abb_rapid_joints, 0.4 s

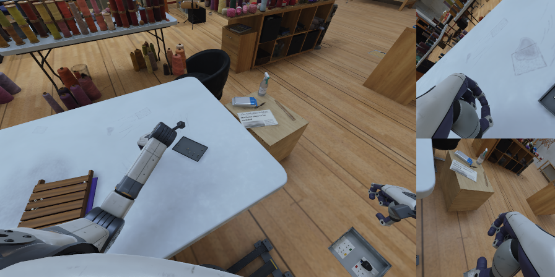R joints -26 53 23 118 50 -62 11, 420 -448 129, 0 0 -100, 100 0 0, 26, tips 16 18 107, 16 76 107, 6 44 75, -10 40 66, -21 39 59. L joints 16 18 -14 95 -20 -98 65, 533 354 49, -7 11 -99, -49 -87 -6, 0, tips 18 -41 106, 19 -54 107, 7 -45 63, -10 -43 56, -22 -42 51. Torso joints 735. Base. Head 12 49. Camera 126 16 683, 64 14 -76, 21 -98 0
T_ROB_R: MoveAbsJ [-26.0,52.9,22.8,118.1,50.3,-61.9,11.3], vmax, fine, tool0;
T_ROB_R: g_MoveTo 26.4;
T_ROB_R: Set_thumb [16.3,18.3,106.7];
T_ROB_R: Set_index [16.2,75.8,107.5];
T_ROB_R: Set_middle [6.4,43.6,74.5];
T_ROB_R: Set_ring [-9.9,40.3,65.9];
T_ROB_R: Set_little [-21.1,38.9,59.5];
T_ROB_L: MoveAbsJ [16.0,17.7,-13.9,94.7,-20.1,-98.1,64.8], vmax, fine, tool0;
T_ROB_L: g_MoveTo 0.0;
T_ROB_L: Set_thumb [18.2,-40.8,105.6];
T_ROB_L: Set_index [19.3,-53.5,107.1];
T_ROB_L: Set_middle [6.8,-44.8,62.8];
T_ROB_L: Set_ring [-10.4,-42.8,55.9];
T_ROB_L: Set_little [-21.8,-41.9,50.9];
Set_torso [735.1];
Set_base [0.0,0.0,0.0];
Set_head [12.1,49.4];

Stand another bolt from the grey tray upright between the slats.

T_ROB_R: MoveAbsJ [-26.0,52.9,22.8,118.1,50.2,-61.9,11.4], vmax, fine, tool0;
T_ROB_R: g_MoveTo 26.3;
T_ROB_R: Set_thumb [16.5,18.1,106.8];
T_ROB_R: Set_index [16.2,75.9,107.4];
T_ROB_R: Set_middle [6.4,43.7,74.4];
T_ROB_R: Set_ring [-10.1,40.6,65.9];
T_ROB_R: Set_little [-20.9,39.6,60.1];
T_ROB_L: MoveAbsJ [1.6,29.1,-7.1,108.0,-11.8,-94.7,56.6], vmax, fine, tool0;
T_ROB_L: Set_thumb [18.1,-45.3,103.0];
T_ROB_L: Set_index [20.4,-47.7,103.1];
T_ROB_L: Set_middle [6.8,-44.5,63.0];
T_ROB_L: Set_ring [-10.2,-42.5,55.9];
T_ROB_L: Set_little [-21.4,-41.9,50.9];
Set_base [0.0,-0.1,0.0];
Set_head [12.0,49.4];
